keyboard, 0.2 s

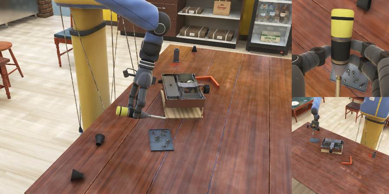R -39 597 957, -23 92 -33, -20 28 94, 31, tips 0 -27 176, 15 26 178, -15 27 178. Base. Camera 757, 0 48 87, 100 -1 0

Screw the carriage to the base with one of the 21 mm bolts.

> a5 f27 s26 k6 q3 j2 x15
